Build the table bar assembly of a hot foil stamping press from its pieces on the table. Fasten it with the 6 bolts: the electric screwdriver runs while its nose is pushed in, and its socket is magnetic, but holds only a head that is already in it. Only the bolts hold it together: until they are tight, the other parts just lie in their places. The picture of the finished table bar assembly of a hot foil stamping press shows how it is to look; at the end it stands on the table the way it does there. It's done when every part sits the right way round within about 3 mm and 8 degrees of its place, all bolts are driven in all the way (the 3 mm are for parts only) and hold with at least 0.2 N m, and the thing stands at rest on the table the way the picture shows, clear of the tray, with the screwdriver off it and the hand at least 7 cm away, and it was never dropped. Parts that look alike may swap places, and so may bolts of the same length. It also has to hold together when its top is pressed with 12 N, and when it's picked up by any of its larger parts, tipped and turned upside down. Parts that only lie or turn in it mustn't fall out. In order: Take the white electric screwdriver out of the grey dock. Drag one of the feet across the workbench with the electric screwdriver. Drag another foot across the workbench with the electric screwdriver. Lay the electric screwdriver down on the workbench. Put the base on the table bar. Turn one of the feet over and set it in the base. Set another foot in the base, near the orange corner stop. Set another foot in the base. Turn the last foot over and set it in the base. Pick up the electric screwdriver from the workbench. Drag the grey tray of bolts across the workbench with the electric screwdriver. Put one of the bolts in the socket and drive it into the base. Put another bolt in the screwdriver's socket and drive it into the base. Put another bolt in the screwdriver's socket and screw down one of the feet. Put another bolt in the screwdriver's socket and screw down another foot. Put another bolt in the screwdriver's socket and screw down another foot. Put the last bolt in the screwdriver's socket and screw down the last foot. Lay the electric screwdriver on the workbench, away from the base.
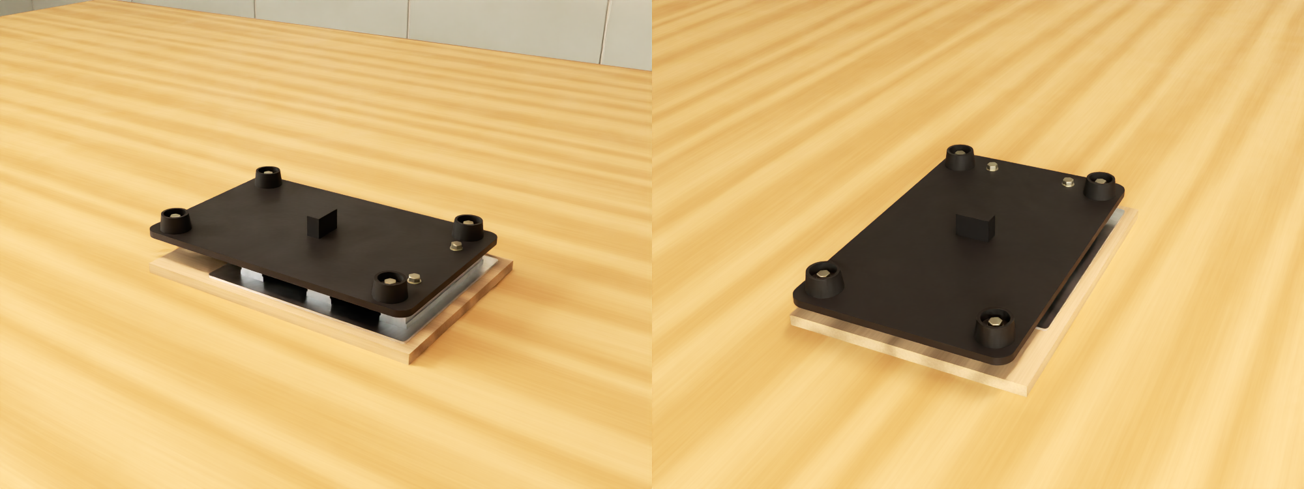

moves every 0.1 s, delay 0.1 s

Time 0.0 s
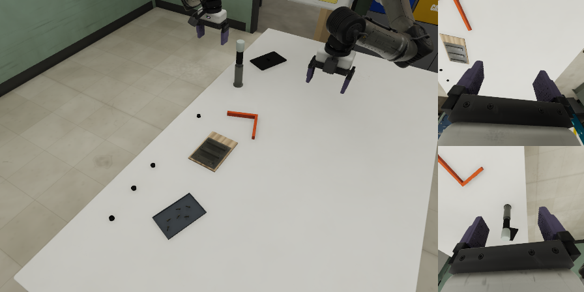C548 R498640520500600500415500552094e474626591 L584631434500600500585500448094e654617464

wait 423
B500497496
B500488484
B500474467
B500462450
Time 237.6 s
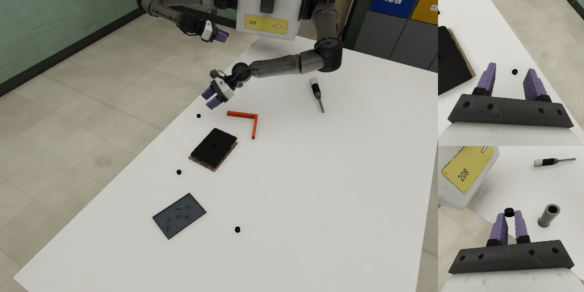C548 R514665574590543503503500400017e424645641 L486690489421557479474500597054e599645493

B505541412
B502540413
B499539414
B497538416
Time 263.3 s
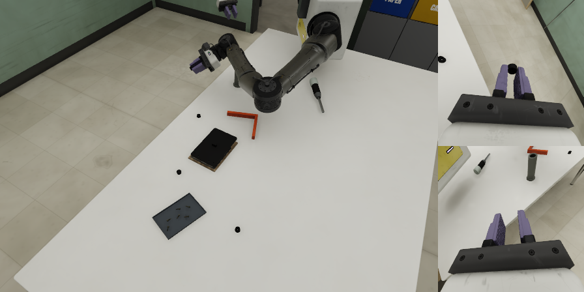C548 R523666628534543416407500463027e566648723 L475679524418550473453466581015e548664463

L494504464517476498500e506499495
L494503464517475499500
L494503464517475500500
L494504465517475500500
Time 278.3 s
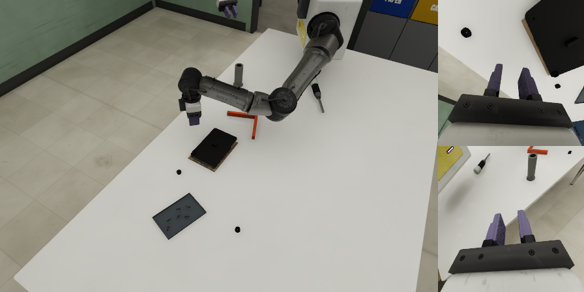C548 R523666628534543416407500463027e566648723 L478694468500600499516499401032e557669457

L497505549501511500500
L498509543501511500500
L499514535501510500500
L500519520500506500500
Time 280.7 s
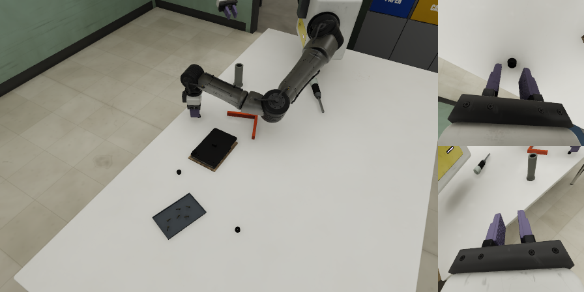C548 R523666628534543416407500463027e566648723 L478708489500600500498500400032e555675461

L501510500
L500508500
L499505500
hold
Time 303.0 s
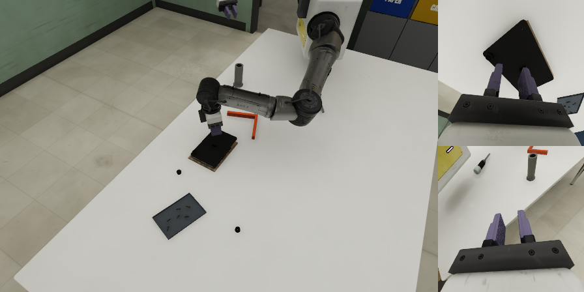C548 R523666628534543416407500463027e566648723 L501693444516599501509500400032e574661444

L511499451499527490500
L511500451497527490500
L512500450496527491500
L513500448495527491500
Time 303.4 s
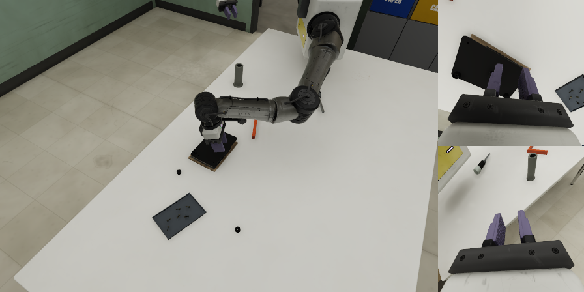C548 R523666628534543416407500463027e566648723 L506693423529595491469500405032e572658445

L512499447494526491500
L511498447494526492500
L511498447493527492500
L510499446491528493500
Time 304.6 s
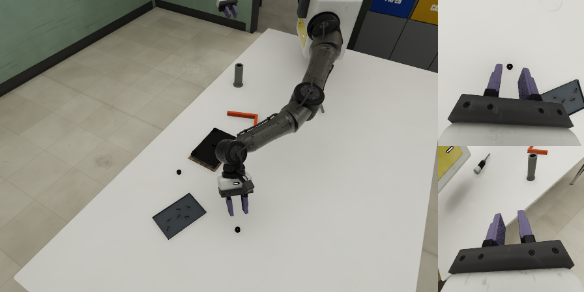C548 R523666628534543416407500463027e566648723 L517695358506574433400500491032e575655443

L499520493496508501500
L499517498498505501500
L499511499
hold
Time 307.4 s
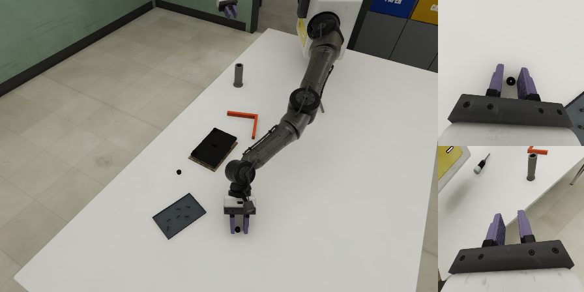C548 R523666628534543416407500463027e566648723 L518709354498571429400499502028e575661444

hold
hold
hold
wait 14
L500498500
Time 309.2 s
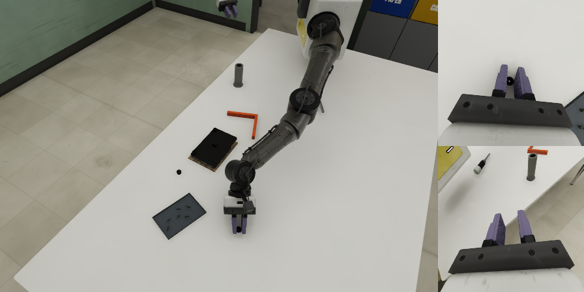C548 R523666628534543416407500463027e566648723 L518709354498571429400499502016e575661444

L500495500
L499489500
L498479500
L497473503
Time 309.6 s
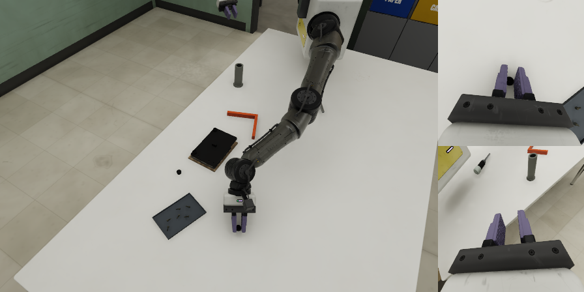C548 R523666628534543416407500463027e566648723 L517704354498571429400499502016e576659443

L495474516
L492480530
L489488540
L487493545
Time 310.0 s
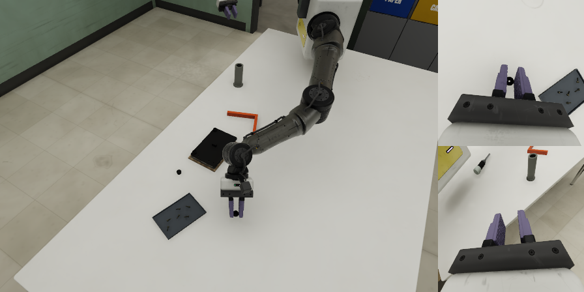C548 R523666628534543416407500463027e566648723 L514695365498570429400499502016e585654439

L485494545e509491496
L485493544
L486493544
L486493546
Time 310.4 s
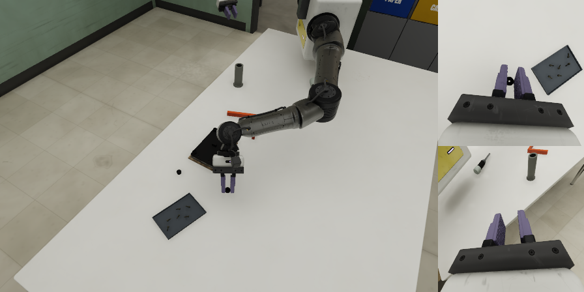C548 R523666628534543416407500463027e566649723 L508692385498570429400499502016e588651438

L484494548
L483494548
L484494546
L486495543
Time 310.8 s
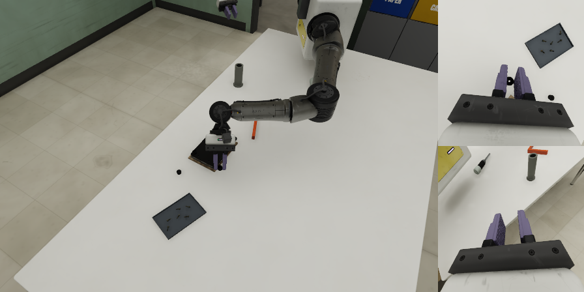C548 R523666628534543416407500463027e566649723 L502688407498570429400499502016e585652439

L488500538
L489508531
L494517517
L498522505
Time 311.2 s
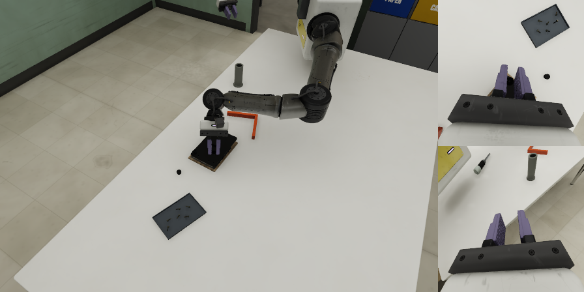C548 R523666628534543416407500463027e566649723 L498691418498571429400499502016e580655441

L501519500
L501512500
L500505500
hold
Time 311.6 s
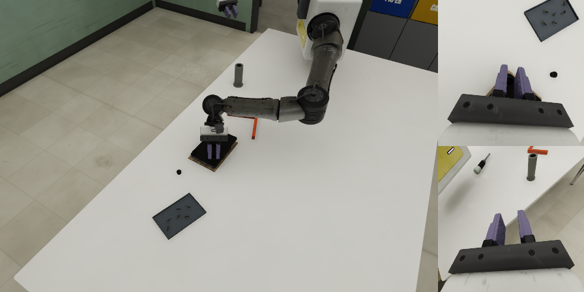C548 R523666628534543416407500463027e566649723 L499697418498571429400499502016e580656441

hold
L500500500
hold
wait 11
L500502500
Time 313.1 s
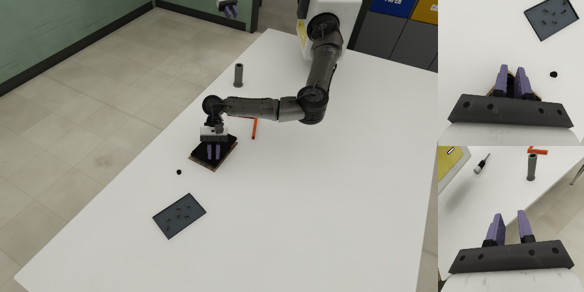C548 R523666628534543416407500463027e566649723 L498697418498571429400499502016e580656441

L500504500
L500508501
L500511501
L500512501
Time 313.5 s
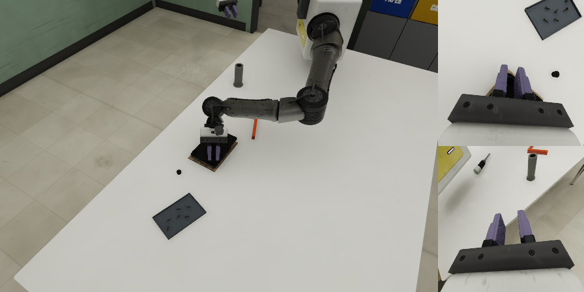C548 R523666628534543416407500463027e566649723 L498700418498571429400499502016e580657441

L500509500
L500505499
L500502499
hold
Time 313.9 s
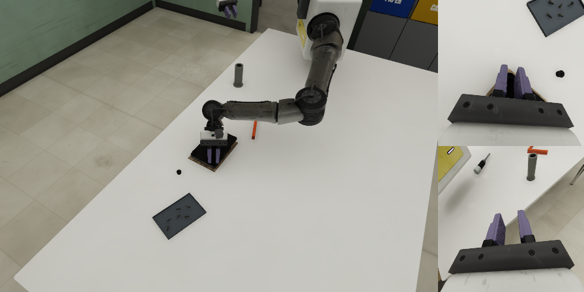C548 R523666628534543416407500463027e566649723 L498703418498571429400499502016e580658441

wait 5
L500500500500500500515
L500500500500500500511
hold
hold
hold
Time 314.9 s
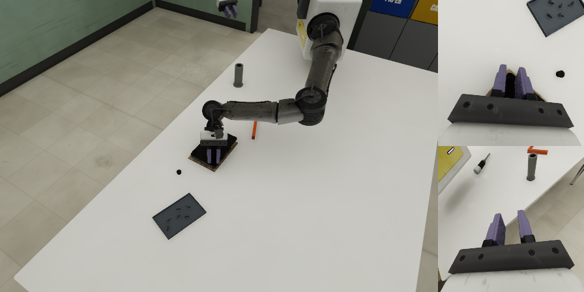C548 R523666628534543416407500463027e566649723 L498703418498571429400499502028e580658441

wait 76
L500499500500500500504
L500495500
L500489500
L500480500501502500500
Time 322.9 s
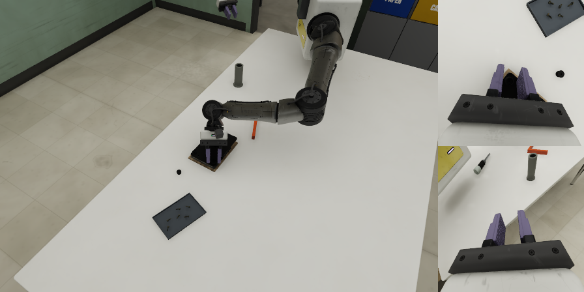C548 R523666628534543416407500463027e566649723 L498701418498571429400499502029e580658441

L496475499503505500500
L483476495507511499500
L469484491510515498500
L460495490511517497500
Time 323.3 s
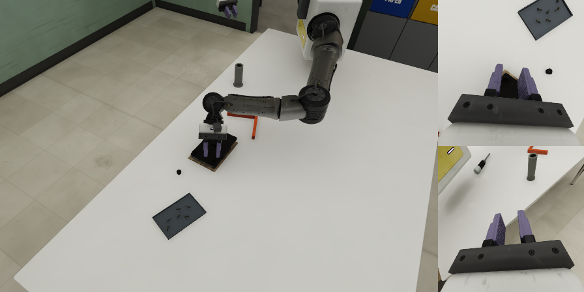C548 R523666628534543416407500463027e566649723 L494692416491576435401500514031e578655442

L456504490511517497500
L455508490511517497500
L456509491510516497500
L461512493509515497500
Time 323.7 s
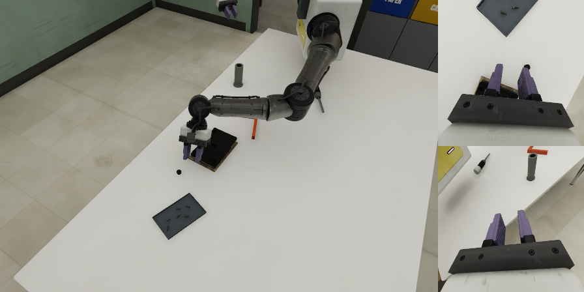C548 R523666628534543416407500463027e566649723 L475693412481586453407500538031e561658451

L470516496508513498500
L485520499504508499500
L496521501
L501518501500501500500
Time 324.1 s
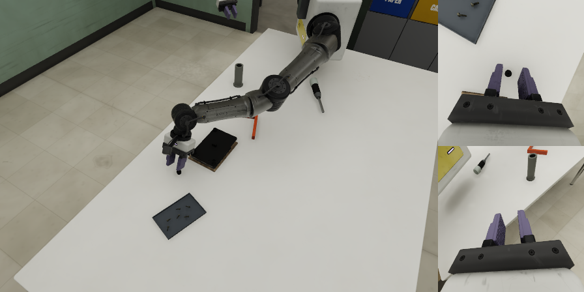C548 R522666628534543416407500463027e566649723 L465700411477590464414499551031e550659459

L501512500
hold
L499501500
hold
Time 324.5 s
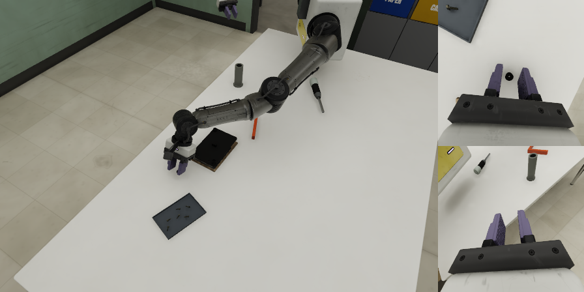C548 R523666628534543416407500463027e566649723 L465704411477590464414499552031e550660460

hold
hold
hold
hold
hold
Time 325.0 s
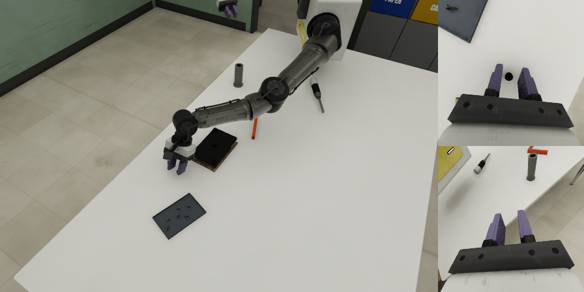C548 R523666628534543416407500463027e566649723 L465705411477590464414499552031e550660460

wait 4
L500500500500500500503
L501504500
L501508501499500499497
L501511500
L501511500
L501506499
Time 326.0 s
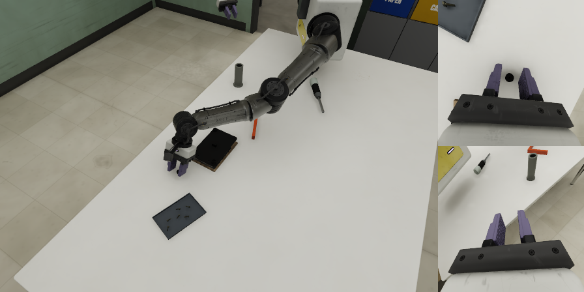C548 R523666628534543416407500463027e566649723 L466708411478590463414500552034e550662460

L500502499
hold
hold
hold
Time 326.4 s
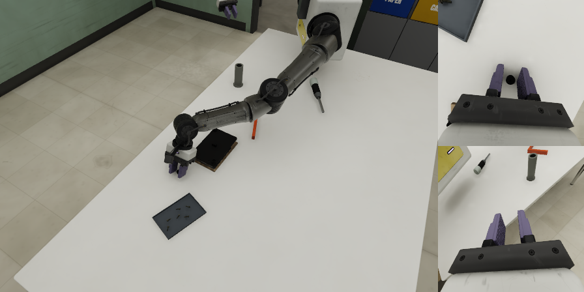C548 R523666628534543416407500463027e566649723 L466709411478590463414500552028e550662460

hold
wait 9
L499500500
hold
hold
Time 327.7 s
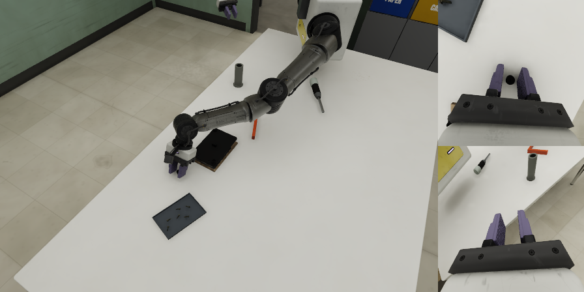C548 R523666628534543416407500463027e566649723 L465709411478590463414500552028e549662461

hold
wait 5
L500499501
hold
hold
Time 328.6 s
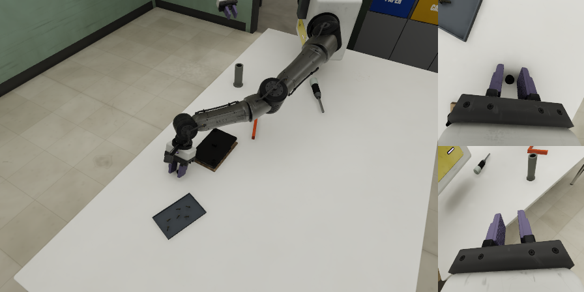C548 R523666628534543416407500463027e566649723 L465709411478590463414500552028e550662460

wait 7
L500500500500500500472
hold
hold
hold
hold
hold
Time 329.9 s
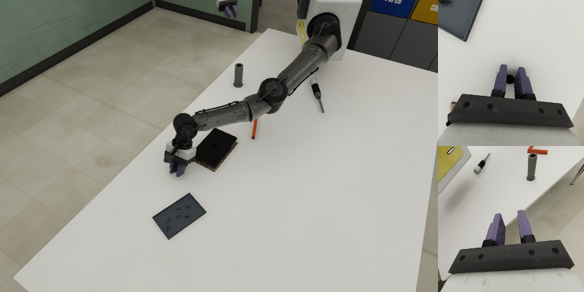C548 R523666628534543416407500463027e566649723 L465709411478590463414500552017e550662460

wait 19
L500499500
L500496501
L500492501
L500484501501500500500
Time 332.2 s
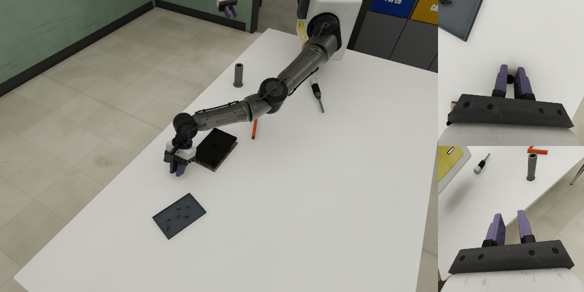C548 R523666628534543416407500463027e566649723 L465708411478590463414500552017e550662460

L499475502503500499500
L500475514508499497500
L502481530512498496500e502490497
L505489543514497496500
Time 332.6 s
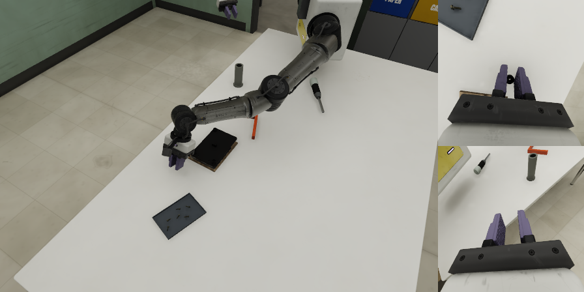C548 R523666628534543416407500463027e566649723 L465698415480594470414498551017e550657459

L506493549514497495500
L506496551514498495500
L505496551514498496500
L505496550514497496500
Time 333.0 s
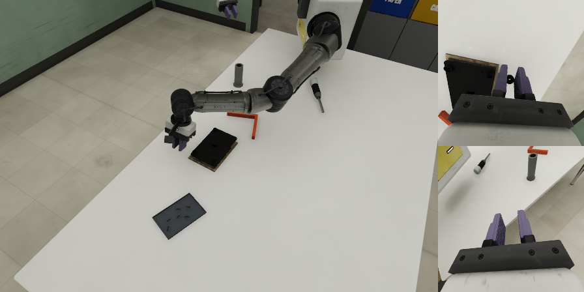C548 R523666628534543416407500463027e566648723 L468695436487599489412494547017e553659457

L505496550515497495500
L505496551515498495500
L506495552514498496500e500505501
L507495551514498496500
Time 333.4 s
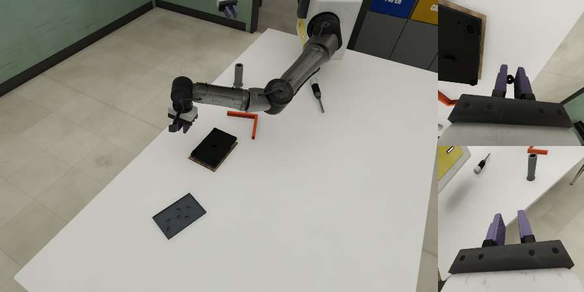C548 R523666628534543416407500463027e566648723 L470693457494599509410490542017e553662457

L507494548514497496500
L506495548514497495500
L505496548514498495500
L504496549514498496500
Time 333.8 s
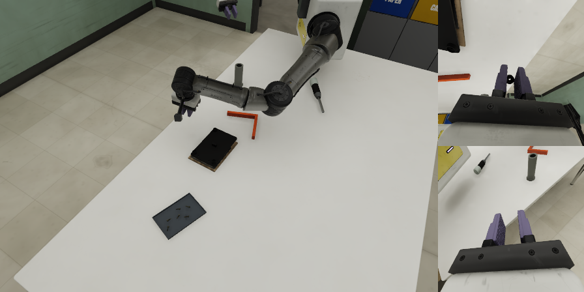C548 R523666628534543416407500463027e566648723 L473690478499596528408488537017e552665459

L503496549514498496500
L504496544513498496500
L505497536511498497500
L504497525507498498500e500504502
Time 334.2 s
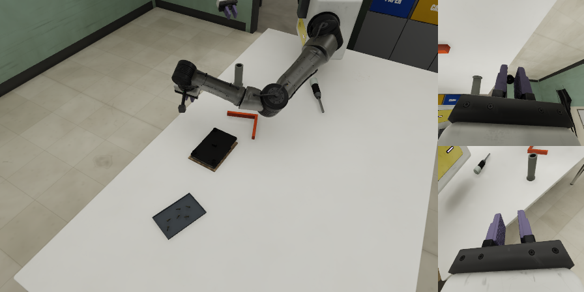C548 R523666628534543416407500463027e566648723 L475688497503589545406487532017e551670462

L502498517504499499500
L500499509503500499500
hold
L500500500500500500500
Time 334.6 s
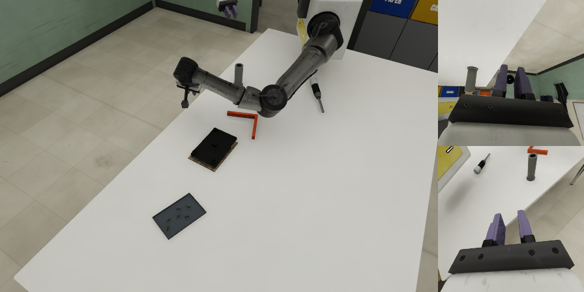C548 R523666628534543416407500463027e566648723 L476688503504586551405487530017e550670463

hold
hold
hold
hold
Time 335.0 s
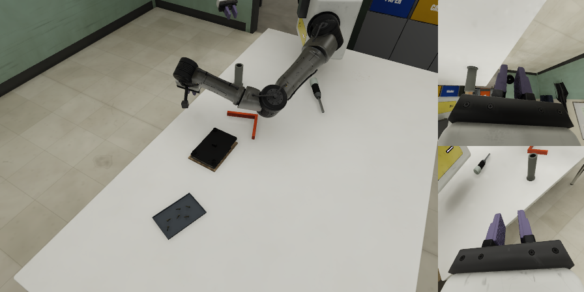C548 R523666628534543416407500463027e566648723 L476688503504586551405487530017e551670463

B500500503
B501500508
B501499513
B502499518
B502499524
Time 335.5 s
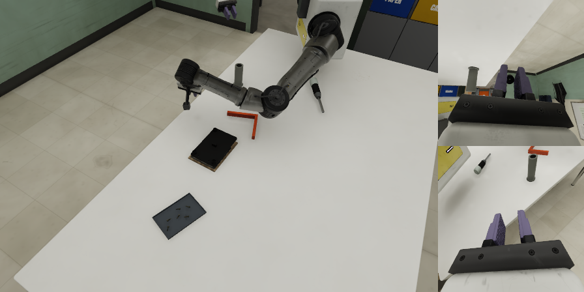C548 R521666625536543417408500460027e561648721 L478688499503586551405487527017e554670460

B503498529
B503498534
B504498539
B504497543
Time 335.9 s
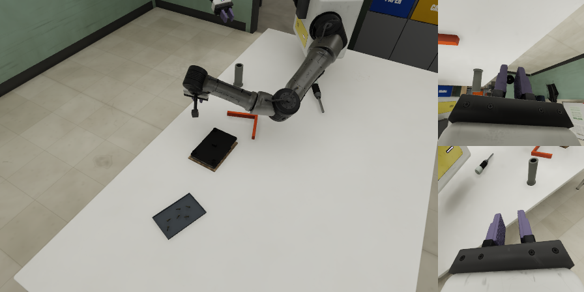C548 R517666617544543421412500452027e547648715 L485688487498586551403487518017e566670455

B505496548
L500500501 B506496552
B506495556
B506494560
